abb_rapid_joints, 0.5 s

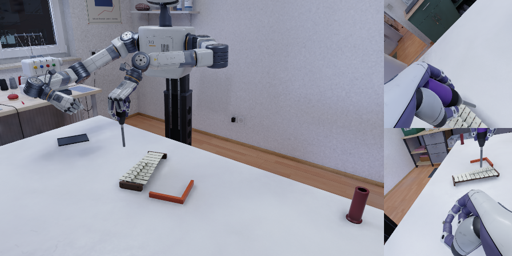R joints 54 36 -45 56 111 -107 -38, 508 -242 193, -71 21 -67, 29 96 0, 0, tips 18 39 106, 19 51 108, 6 45 63, -10 43 56, -22 42 51. L joints 89 32 -92 87 66 -58 39, 658 91 251, 0 2 -100, -92 39 1, 27, tips 14 -23 124, 23 -65 125, 6 -65 125, -10 -44 56, -22 -42 51. Torso joints 729. Base. Camera 1510 714 617, -87 -33 -38, -36 93 1
T_ROB_R: MoveAbsJ [54.4,36.4,-44.8,56.3,111.5,-107.4,-38.4], vmax, fine, tool0;
T_ROB_R: g_MoveTo 0.0;
T_ROB_R: Set_thumb [18.0,39.2,106.5];
T_ROB_R: Set_index [19.1,51.2,108.2];
T_ROB_R: Set_middle [6.3,44.6,62.9];
T_ROB_R: Set_ring [-10.5,43.2,55.8];
T_ROB_R: Set_little [-21.9,41.5,50.5];
T_ROB_L: MoveAbsJ [88.6,32.5,-91.8,87.4,66.1,-57.8,38.6], vmax, fine, tool0;
T_ROB_L: g_MoveTo 27.1;
T_ROB_L: Set_thumb [14.0,-22.5,123.7];
T_ROB_L: Set_index [23.0,-64.7,125.1];
T_ROB_L: Set_middle [5.7,-64.5,125.3];
T_ROB_L: Set_ring [-10.2,-43.7,56.2];
T_ROB_L: Set_little [-21.6,-41.8,50.5];
Set_torso [729.4];
Set_base [0.0,0.0,0.0];

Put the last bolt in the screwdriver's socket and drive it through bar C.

T_ROB_R: MoveAbsJ [48.9,36.6,-42.3,62.7,121.6,-95.7,-18.2], vmax, fine, tool0;
T_ROB_R: g_MoveTo 0.4;
T_ROB_R: Set_thumb [20.9,58.3,93.3];
T_ROB_R: Set_index [23.5,34.0,94.2];
T_ROB_R: Set_middle [6.3,44.6,62.8];
T_ROB_R: Set_ring [-10.7,43.5,55.6];
T_ROB_R: Set_little [-21.5,41.5,50.4];
T_ROB_L: MoveAbsJ [91.7,33.7,-91.3,96.6,69.9,-59.0,35.9], vmax, fine, tool0;
T_ROB_L: g_MoveTo 11.8;
T_ROB_L: Set_thumb [16.7,-57.5,110.7];
T_ROB_L: Set_index [20.9,-49.4,119.4];
T_ROB_L: Set_middle [5.9,-50.8,119.5];
T_ROB_L: Set_ring [-10.1,-43.5,55.9];
T_ROB_L: Set_little [-21.2,-41.6,51.2];
Set_torso [727.2];
Set_base [0.0,0.2,0.0];
